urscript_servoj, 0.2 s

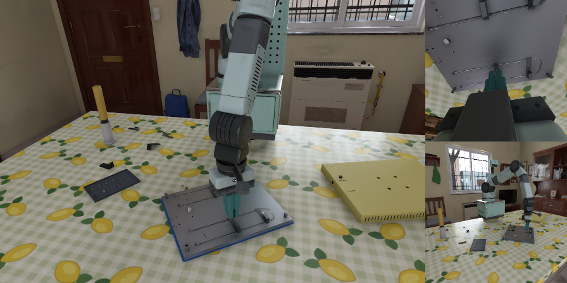R joints -21 57 -16 100 32 27 126, 483 46 810, 0 1 -100, -60 80 0, 5. Camera 1001 154 1282, -85 -25 -46, -26 96 -4
servoj([-0.3639, 0.9972, -0.2845, 1.7537, 0.5523, 0.4663, 2.1990])
rq_move(243)

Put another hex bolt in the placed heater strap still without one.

servoj([-0.3631, 1.0113, -0.2789, 1.7492, 0.5562, 0.4624, 2.1981])
rq_move(255)
